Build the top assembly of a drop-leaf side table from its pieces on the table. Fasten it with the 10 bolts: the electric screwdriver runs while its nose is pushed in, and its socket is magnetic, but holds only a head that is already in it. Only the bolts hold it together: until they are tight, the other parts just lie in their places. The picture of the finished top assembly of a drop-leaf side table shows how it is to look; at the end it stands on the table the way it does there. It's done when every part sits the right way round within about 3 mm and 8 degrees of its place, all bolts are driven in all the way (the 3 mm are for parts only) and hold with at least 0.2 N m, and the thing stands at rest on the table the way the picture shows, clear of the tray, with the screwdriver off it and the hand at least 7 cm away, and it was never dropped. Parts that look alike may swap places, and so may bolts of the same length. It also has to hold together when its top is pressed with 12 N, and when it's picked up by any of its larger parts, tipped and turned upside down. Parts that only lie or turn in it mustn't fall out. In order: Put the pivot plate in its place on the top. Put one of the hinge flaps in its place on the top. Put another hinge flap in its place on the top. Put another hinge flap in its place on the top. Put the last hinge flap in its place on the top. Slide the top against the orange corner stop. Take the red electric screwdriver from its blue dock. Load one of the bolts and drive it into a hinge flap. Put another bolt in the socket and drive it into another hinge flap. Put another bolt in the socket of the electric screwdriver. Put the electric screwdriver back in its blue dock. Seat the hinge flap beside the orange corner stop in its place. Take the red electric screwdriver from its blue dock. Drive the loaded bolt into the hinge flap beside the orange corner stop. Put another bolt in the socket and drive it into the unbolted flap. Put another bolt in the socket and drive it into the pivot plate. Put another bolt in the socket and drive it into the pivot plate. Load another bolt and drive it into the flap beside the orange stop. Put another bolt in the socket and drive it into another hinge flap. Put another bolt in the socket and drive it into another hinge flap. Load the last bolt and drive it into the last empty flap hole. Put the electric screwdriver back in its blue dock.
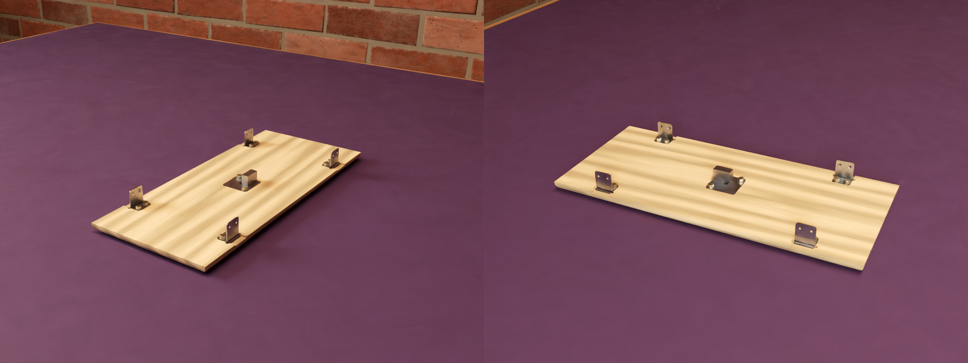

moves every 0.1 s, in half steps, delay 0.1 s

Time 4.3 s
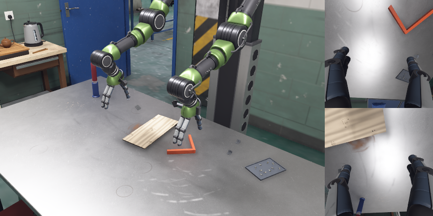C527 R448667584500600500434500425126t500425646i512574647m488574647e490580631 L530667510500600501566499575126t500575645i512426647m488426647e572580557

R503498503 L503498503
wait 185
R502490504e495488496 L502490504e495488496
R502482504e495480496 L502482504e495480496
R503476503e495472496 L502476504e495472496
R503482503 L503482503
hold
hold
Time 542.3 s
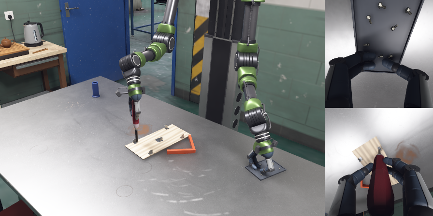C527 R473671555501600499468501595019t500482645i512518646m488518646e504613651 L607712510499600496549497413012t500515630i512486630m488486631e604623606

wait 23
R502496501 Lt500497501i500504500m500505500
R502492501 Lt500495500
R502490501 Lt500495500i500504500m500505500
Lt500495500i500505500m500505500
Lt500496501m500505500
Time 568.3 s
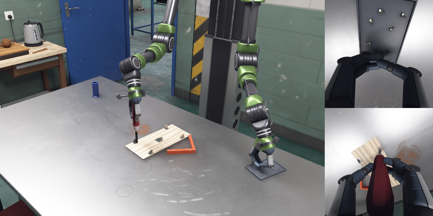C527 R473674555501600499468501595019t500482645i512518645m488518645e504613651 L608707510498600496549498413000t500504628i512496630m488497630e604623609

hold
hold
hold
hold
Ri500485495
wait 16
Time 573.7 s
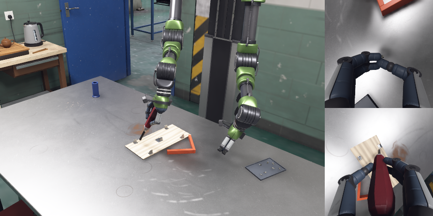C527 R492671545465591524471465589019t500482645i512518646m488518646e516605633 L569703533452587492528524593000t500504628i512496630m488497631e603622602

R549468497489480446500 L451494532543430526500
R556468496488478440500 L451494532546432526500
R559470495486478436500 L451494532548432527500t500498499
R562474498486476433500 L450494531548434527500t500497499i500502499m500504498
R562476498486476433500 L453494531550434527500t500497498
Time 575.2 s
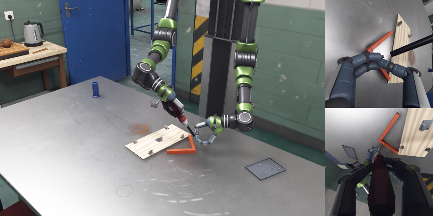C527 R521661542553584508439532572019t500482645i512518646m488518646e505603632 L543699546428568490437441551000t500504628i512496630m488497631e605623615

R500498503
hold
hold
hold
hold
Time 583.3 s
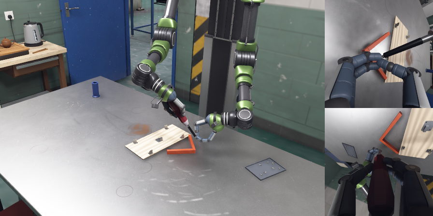C527 R522661542554584508437534569019t500482645i512518646m488518646e505602632 L543696547427568489437441551000t500504628i512497630m488497631e605623617

R502498504
R500498506
R499498504
hold
R499500502
hold
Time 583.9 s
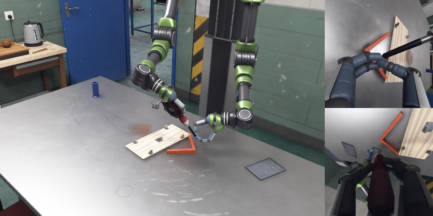C527 R522661542554584508436535568019t500482645i512518646m488518646e505601631 L543696547427568489437441551000t500504628i512497630m488497631e605623617

R502498501
hold
R503494503
R503496505
R502496507
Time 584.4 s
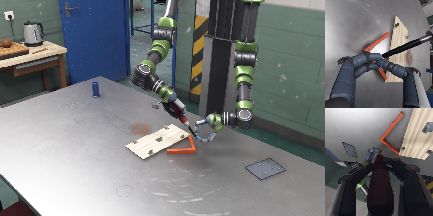C527 R523662542554584508436535568019t500482645i512518646m488518646e505601631 L543696547427568489437441551000t500504628i512497630m488497631e605623617

R499498507
R496500505 L500498503
hold
R497500500 Lm500504498
R500498500
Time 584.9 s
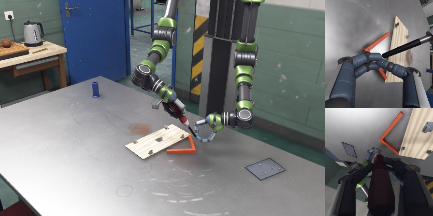C527 R522662543554584508436535568019t500482645i512518646m488518646e505601631 L543696547427568489437441551000t500504628i512497630m488497631e605623617

R502496501
hold
R502496504
R502498504
R502498504
hold
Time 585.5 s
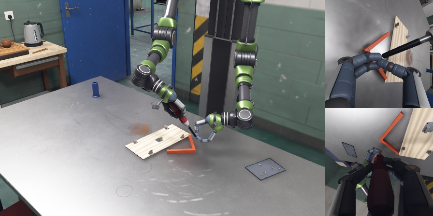C527 R523662542554584508436535568019t500482645i512518646m488518646e505601631 L543696547427568489437441551000t500504628i512497630m488497631e605623617

hold
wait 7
L500500503
hold
L503502503
R500498503 L505504504
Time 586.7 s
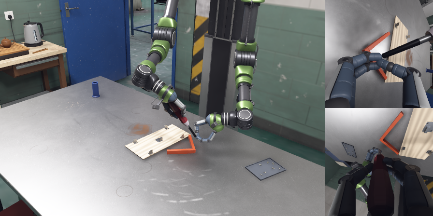C527 R523662542554584508436535568019t500482645i512518646m488518646e505601631 L543696547427568489437441551000t500504628i512497630m488497631e605623617

L507508504
L507510504
L507512504
Lt500500501i500499500m500500499
L505504504
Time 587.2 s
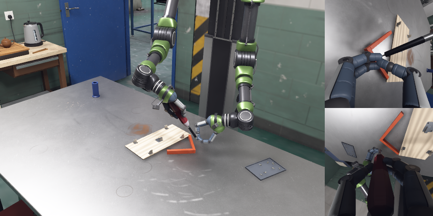C527 R523662542554584508436535568019t500482645i512518646m488518646e505601631 L544698547427568489437441551000t500504628i512498630m488497631e605623616

hold
Lt500499499
hold
hold
Li500501500m500502499
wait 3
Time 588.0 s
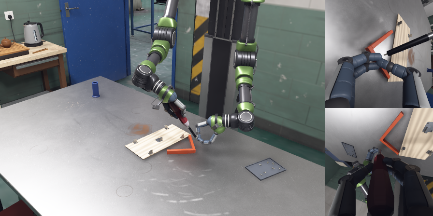C527 R523662542554584508436535568019t500482645i512518646m488518646e505601631 L545699547427568489437441551000t500504629i512497630m488496631e605623616

hold
hold
hold
Rt500518493
hold
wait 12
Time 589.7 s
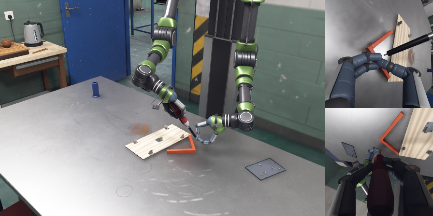C527 R523662542554584508436535568019t500482645i512518646m488518646e505601631 L545699547427568489437441551000t500504629i512497630m488496631e605623616

hold
R499494504 L502500501498502499500i500499500m500501499
R496488505499500502500 L508502499494506498500t500504500i500496500m500497499
R495486512498498506500 L519506493485514493500t500509501i500491501m500493500
R498484527495494515500 L530508486474526488500t500511501i500490501m500491500
R505486546494486526500 L542508478462540480500i500492501
R514490573489480541500 L552506470451554474500
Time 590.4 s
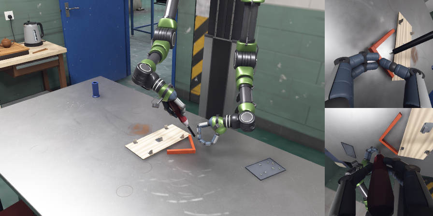C527 R522661544552585508434534567019t500482645i512518646m488518646e506603633 L547700546429569489439446558003t500511629i512490630m488490631e604623614

R520496593484474552500 L558502466444566470500m500498500
R525504606483472559500i500484494 L561502463441574468500
R525508606482472558500 L562500461442578466500
R521516592486476551500 L563502459443580465500
R516520571489480538500 L563502457446582465500
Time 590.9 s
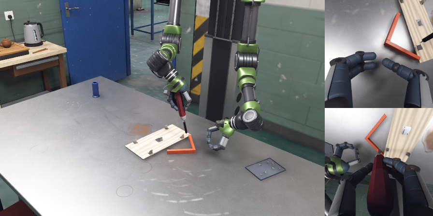C527 R525662560519598505416514553019t500482645i512518646m488518646e515616652 L558701539438578490466484593012t500515630i512486631m488486631e604623606

R511524546 L563502457448584466500
R505520525498494512500 L560502457450586466500
R502514513 L563504457453588465500
L563504457455590467500
R502500504 L565504458458592466500
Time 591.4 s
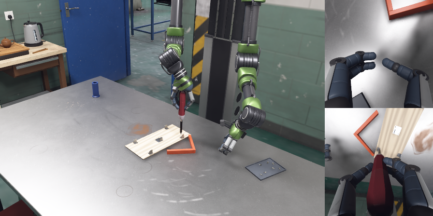C527 R527666569502600501411501545019t500482645i512518646m488518646e519619663 L571702530452587492523521595012t500515630i512486631m488486631e603622600

L563502459460592466500
L562500458465594467500
L563500457468594467500
L563502457469596468500
L562504458472598468500
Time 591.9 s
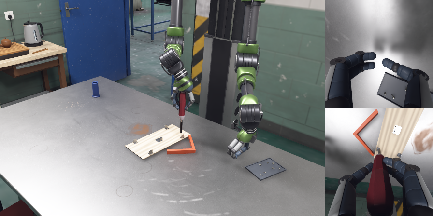C527 R527667570501600501411501545019t500482645i512518646m488518646e519620663 L584703522467594494578531554012t500515630i512486631m488486631e602622598

L563504459476598469500
L563502459479598469500
L566502459482600469500
L566502459483600470500
L562504461488598471500
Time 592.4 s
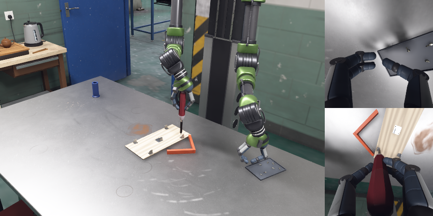C527 R527667570501600501411501545019t500482645i512518646m488518646e519620663 L597704513483598496598517488012t500515630i512486631m488486631e602622600

L558508466491592474500
L549512471493578478500
L538516477494562482500
L524518484496540489500
L515518492498524493500
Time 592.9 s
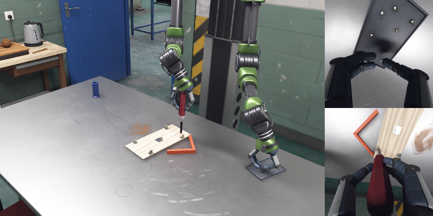C527 R527667570501600501411501545019t500482645i512518646m488518646e519620663 L609707506497600497575500434012t500515630i512486631m488486631e604622601

hold
hold
hold
hold
hold
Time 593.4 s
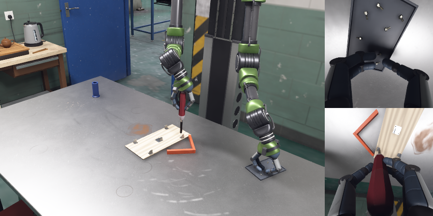C527 R527667569501600501411501545019t500482645i512518646m488518646e519620663 L611709505500600496568498427012t500515630i512486631m488486631e604622600

hold
hold
hold
hold
hold
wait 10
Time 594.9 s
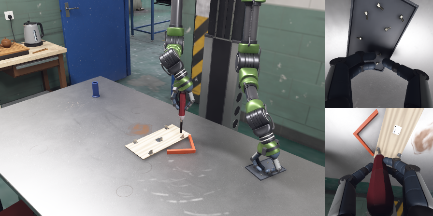C527 R527667570501600501411501545019t500482645i512518646m488518646e519620663 L611709505500600496568497427012t500515630i512486631m488486631e604622600

hold
hold
hold
hold
hold
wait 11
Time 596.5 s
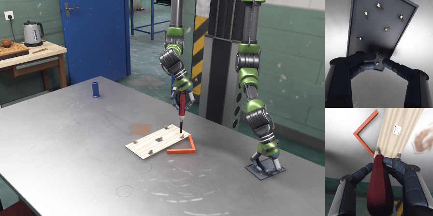C527 R527667570501600501411501545019t500482645i512518646m488518646e519620663 L611709505500600496568497427012t500515630i512486631m488486631e604622600

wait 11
R500488503 L499492502
R499478502 L499484502
R496468505 L499476502
R491462511500502500500 L499470504
R478462526500506500500 L499470504
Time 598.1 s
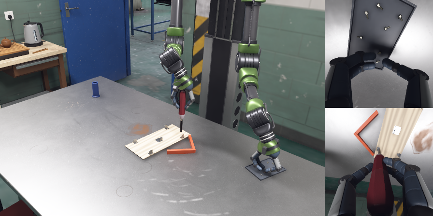C527 R527664569501600501411501545019t500482645i512518646m488518646e519619663 L611707505500600496568497427012t500515630i512486631m488486631e604622600

R462464541500512500500 L500472503
R442470561500520500500
R425476575500526500500 L500488503
R412482585499530502500
R404484591500532503500
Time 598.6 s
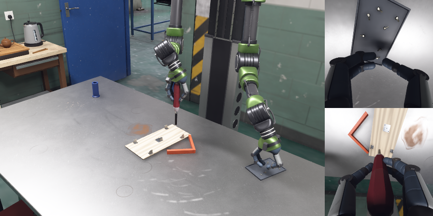C527 R519658577502600500415501553019t500482645i512518646m488518646e518621670 L611703505500600496568497427012t500515630i512486631m488486631e604622602

R401486594502532501500
R400488596502532501500
R400490596502534501500
R400490596502534501500
R399486597502534501500
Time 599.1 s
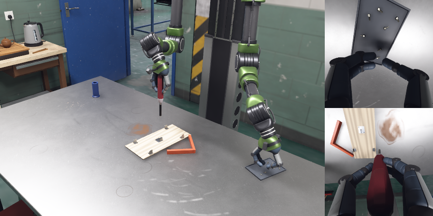C527 R499656595501600500429501570019t500482645i512518646m488518646e520623684 L611703505500600496568497427012t500515630i512486631m488486631e604622602

R399484597502532501500
R400484596500532503500
R401484597500532503500
R403484596500534503500
R403484599502534501500
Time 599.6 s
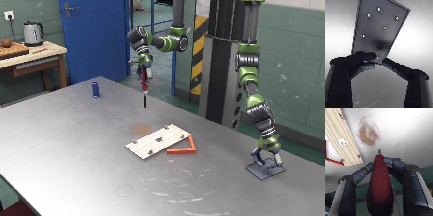C527 R479654614501600499447501585019t500482645i512518646m488518646e524623691 L611703505500600496568497427012t500515630i512486631m488486631e604622602

R403486599502534501500
R400486602502534501500
R399486600502532501500
R399484600502532501500
R399486597502532501500
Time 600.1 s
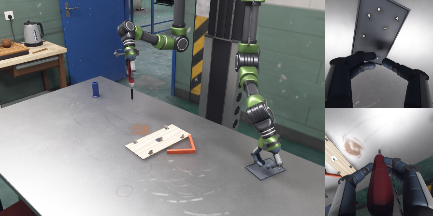C527 R460651633501600499468501595019t500482645i512518646m488518646e525623690 L611703505500600496568497427012t500515630i512486631m488486631e604622602

R400488596502534501500
R398488595502534501500
R398486595502534501500
R397486596502532501500
R397486596502532501500
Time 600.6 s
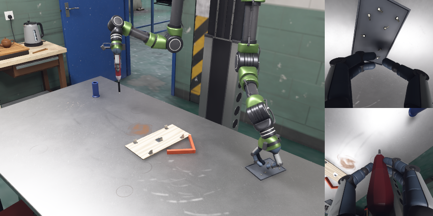C527 R440649651501600499490501599019t500482645i512518646m488518646e516623688 L610703505500600496568497427012t500515630i512486631m488486631e604622602

R399486597502534501500
R400484596502534501500
R400484596502534501500
R400484596502532501500
R401486594502532501500
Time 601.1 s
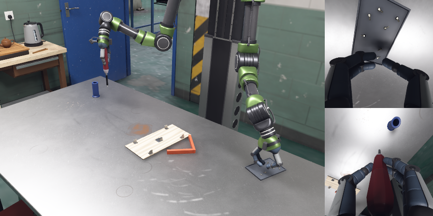C527 R419647670501600499513501599019t500482645i512518646m488518646e502621689 L610703505500600496568497427012t500515630i512486631m488486631e604622602

R405488590500530503500
R418494577500528503500
R434502565502522501500
R457512545502516501500
R474518528
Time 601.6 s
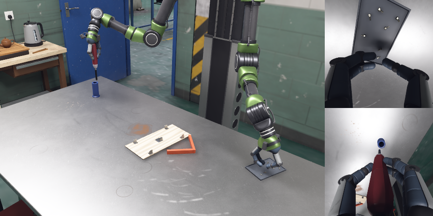C527 R401646687500600499533501595019t500482645i512518646m488518646e488617694 L610703505500600496568497427012t500515630i512486631m488486631e604622602

R490516515 L503500500
R498508506
hold
hold
hold
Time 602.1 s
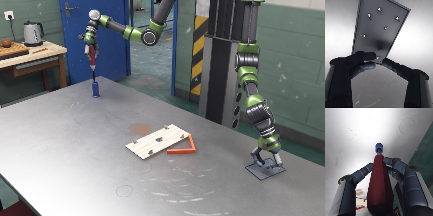C527 R397649690500600499536500593019t500482645i512518646m488518646e486616695 L610703505500600496568497427012t500515630i512486631m488486631e604622602

hold
hold
hold
hold
hold
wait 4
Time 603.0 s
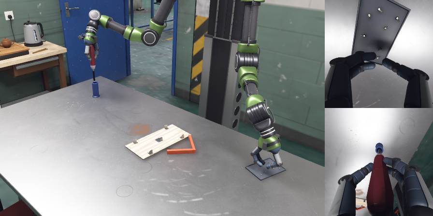C527 R397649690500600500536500593019t500482645i512518646m488518646e486616695 L610703505500600496568497427012t500515630i512486631m488486631e604622602

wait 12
R503500500
R504506501
R506518500
R506532500
R506548500
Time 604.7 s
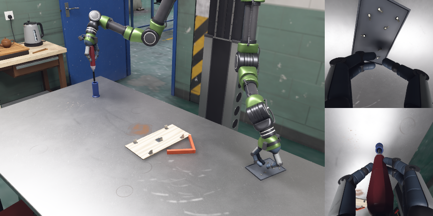C527 R397650690500600500536500593019t500482645i512518646m488518646e487616695 L610703505500600496568497427012t500515630i512486631m488486631e604622602

R504562501500500503500
R503572503
R500576503
R499572502
R502564501
